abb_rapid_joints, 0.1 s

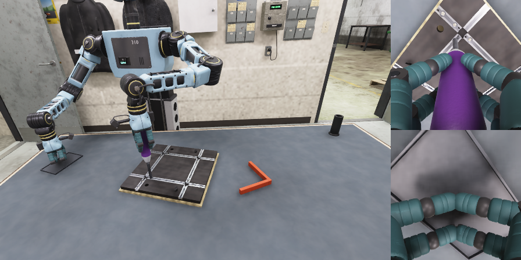R joints 24 30 -33 82 -140 90 158, 472 -250 4, -4 4 -100, 71 71 0, 0, tips 19 -6 108, 19 5 107, -19 5 107, -19 -5 107. L joints 64 47 -70 94 73 -92 85, 502 228 167, 0 0 -100, -75 -66 0, 8, tips 19 13 130, 19 -12 129, -19 -10 129, -19 11 129. Torso joints 738. Base. Camera 1052 589 548, -85 -26 -46, -27 96 -5
T_ROB_R: MoveAbsJ [24.2,30.2,-32.8,81.6,-139.8,89.8,157.8], vmax, fine, tool0;
T_ROB_R: g_MoveTo 0.0;
T_ROB_R: Set_thumb [18.6,-5.5,107.7];
T_ROB_R: Set_index [18.6,4.9,107.3];
T_ROB_R: Set_middle [-18.6,5.5,107.1];
T_ROB_R: Set_ring [-18.6,-4.9,107.2];
T_ROB_L: MoveAbsJ [64.3,46.7,-69.7,93.6,72.8,-91.9,85.0], vmax, fine, tool0;
T_ROB_L: g_MoveTo 8.1;
T_ROB_L: Set_thumb [18.6,12.6,129.6];
T_ROB_L: Set_index [18.6,-11.7,128.9];
T_ROB_L: Set_middle [-18.6,-10.1,128.7];
T_ROB_L: Set_ring [-18.6,10.9,128.7];
Set_torso [737.8];
Set_base [0.0,0.0,0.0];

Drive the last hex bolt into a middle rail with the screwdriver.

T_ROB_R: MoveAbsJ [24.7,30.9,-32.3,83.7,-139.0,92.1,158.5], vmax, fine, tool0;
T_ROB_R: Set_thumb [18.6,0.0,103.4];
T_ROB_R: Set_index [18.6,-3.7,100.5];
T_ROB_R: Set_middle [-18.6,-3.5,100.1];
T_ROB_R: Set_ring [-18.6,3.1,100.8];
T_ROB_L: MoveAbsJ [64.0,46.6,-69.9,93.0,72.6,-91.5,84.6], vmax, fine, tool0;
T_ROB_L: g_MoveTo 0.0;
T_ROB_L: Set_thumb [16.9,1.6,125.6];
T_ROB_L: Set_index [22.6,7.0,119.1];
T_ROB_L: Set_middle [-14.6,5.9,120.7];
T_ROB_L: Set_ring [-14.6,-7.1,119.9];
Set_base [0.0,0.2,0.0];
